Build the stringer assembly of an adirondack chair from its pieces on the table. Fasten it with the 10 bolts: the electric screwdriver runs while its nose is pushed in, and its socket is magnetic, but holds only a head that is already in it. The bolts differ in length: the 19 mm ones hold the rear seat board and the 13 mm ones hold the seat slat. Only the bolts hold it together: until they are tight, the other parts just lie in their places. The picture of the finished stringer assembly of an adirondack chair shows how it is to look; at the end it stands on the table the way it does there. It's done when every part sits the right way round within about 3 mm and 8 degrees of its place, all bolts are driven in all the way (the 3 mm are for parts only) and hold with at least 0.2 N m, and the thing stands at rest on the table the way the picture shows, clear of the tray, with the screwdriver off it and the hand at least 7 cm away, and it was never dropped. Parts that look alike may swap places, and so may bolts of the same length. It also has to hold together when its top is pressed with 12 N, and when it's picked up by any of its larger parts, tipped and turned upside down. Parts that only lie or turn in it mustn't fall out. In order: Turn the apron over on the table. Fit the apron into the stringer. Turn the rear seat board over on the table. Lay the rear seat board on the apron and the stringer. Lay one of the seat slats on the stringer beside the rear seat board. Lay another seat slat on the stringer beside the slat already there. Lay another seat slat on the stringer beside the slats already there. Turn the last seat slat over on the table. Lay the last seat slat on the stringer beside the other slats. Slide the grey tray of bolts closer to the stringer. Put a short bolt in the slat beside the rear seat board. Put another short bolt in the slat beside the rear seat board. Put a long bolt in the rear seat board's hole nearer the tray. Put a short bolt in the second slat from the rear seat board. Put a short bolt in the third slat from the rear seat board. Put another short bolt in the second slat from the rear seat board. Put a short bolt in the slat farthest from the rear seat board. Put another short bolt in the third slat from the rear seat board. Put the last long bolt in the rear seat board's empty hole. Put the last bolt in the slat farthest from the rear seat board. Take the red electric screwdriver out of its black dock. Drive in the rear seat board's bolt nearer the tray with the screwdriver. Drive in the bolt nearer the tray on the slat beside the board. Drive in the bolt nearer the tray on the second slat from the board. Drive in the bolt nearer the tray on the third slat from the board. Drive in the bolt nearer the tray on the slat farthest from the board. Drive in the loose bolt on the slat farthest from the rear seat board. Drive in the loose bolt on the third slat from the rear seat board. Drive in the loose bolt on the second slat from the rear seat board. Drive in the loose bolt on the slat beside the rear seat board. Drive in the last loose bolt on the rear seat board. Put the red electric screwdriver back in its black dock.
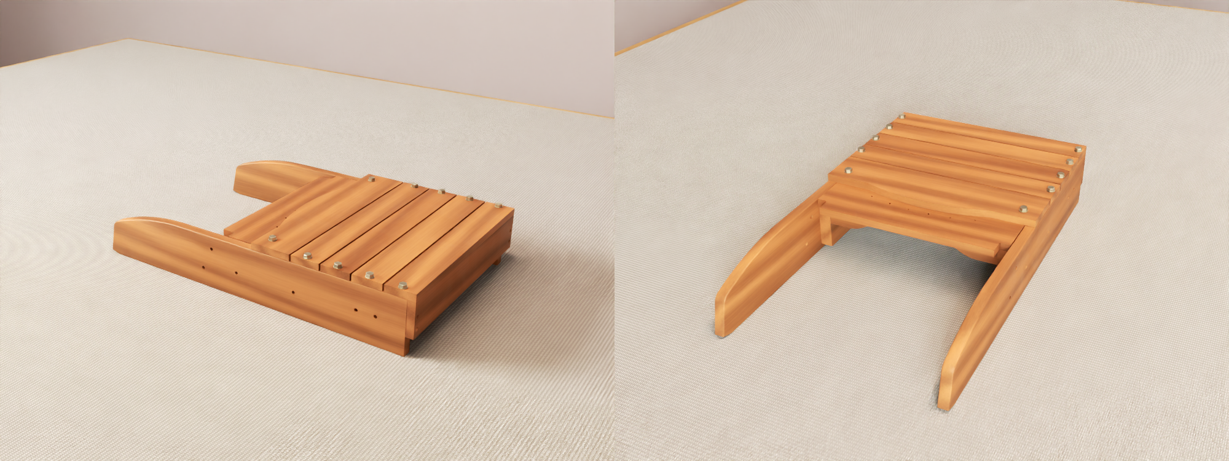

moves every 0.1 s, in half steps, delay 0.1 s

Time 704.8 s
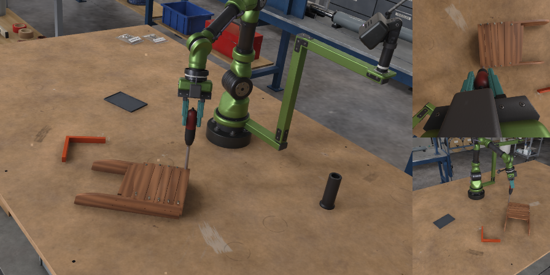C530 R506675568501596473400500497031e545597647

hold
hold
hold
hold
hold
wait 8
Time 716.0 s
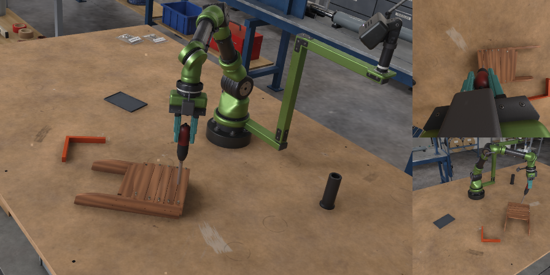C530 R500669534501598479400500496031e515608622

R486498471482502499500
R491500482486500500500
R495500493
hold
R500498500
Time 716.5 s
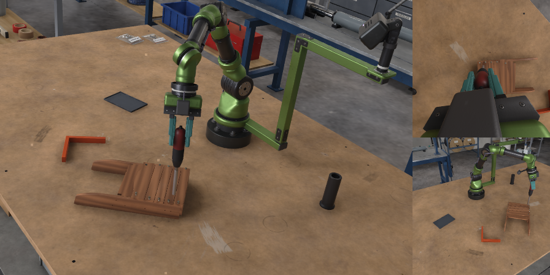C530 R499669531501596471400500496031e514608623

hold
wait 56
R503500496
R508502487
R515504480502500500500
R520504479
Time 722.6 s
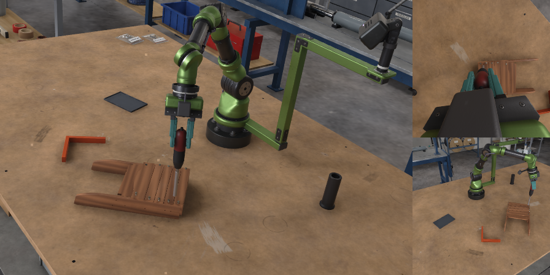C530 R501670528501596472400500496031e514609621

R517504482502500500500
R509502491
R502504498
hold
R500502500
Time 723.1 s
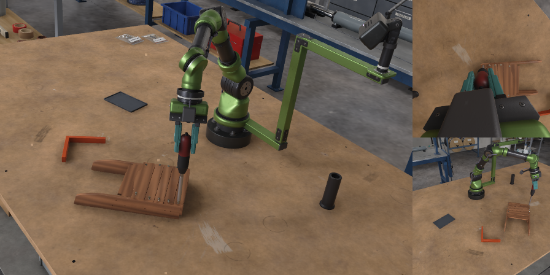C530 R503671526501596473400500496031e514610618

R500504500
R500504500
R500504500
hold
hold
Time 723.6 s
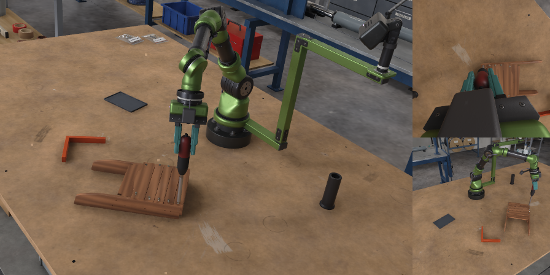C530 R503672526501596473400500496031e514611618

hold
R500506500
R500508502
R500510502
hold
